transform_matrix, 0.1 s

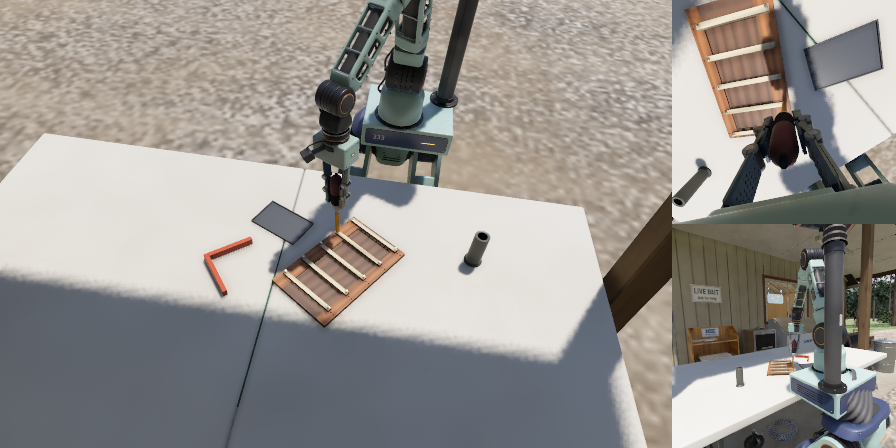R 416 -136 148, 6 7 -100, -49 -87 -9, 30. Base. Camera 1290 -49 1035, -66 -6 -75, -15 99 5
matrix: 0.869 -0.491 0.064 0.416 -0.495 -0.866 0.071 -0.136 0.020 -0.093 -0.995 0.148; gripper: 0.030
base: 0.000 0.000 0.000

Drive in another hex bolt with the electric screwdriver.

matrix: 0.868 -0.484 0.112 0.409 -0.497 -0.853 0.159 -0.148 0.018 -0.194 -0.981 0.147; gripper: 0.001
